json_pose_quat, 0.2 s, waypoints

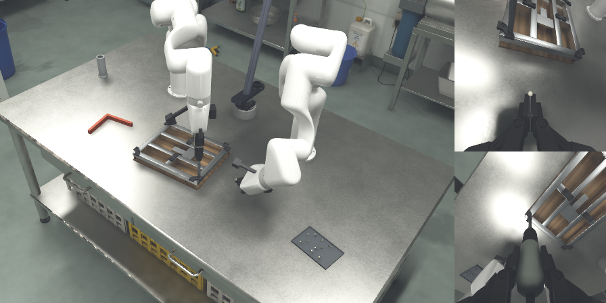R 470 150 996, 0 0 -100, -67 -75 0, 31. L 405 297 828, -10 -73 -68, -93 -17 31, 2. Camera 1370 960 1989, -60 -46 -66, -63 78 3
{"right": {"position": [0.470, 0.150, 0.996], "rotation": [0.002, 0.934, -0.357, -0.001], "gripper": 0.031}, "left": {"position": [0.405, 0.297, 0.828], "rotation": [0.352, 0.739, -0.541, 0.191], "gripper": 0.002}}

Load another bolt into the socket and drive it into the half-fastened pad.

{"right": {"position": [0.470, 0.149, 0.989], "rotation": [0.001, 0.934, -0.357, 0.000], "gripper": 0.000}, "left": {"position": [0.405, 0.256, 0.823], "rotation": [0.334, 0.659, -0.624, 0.256], "gripper": 0.000}}
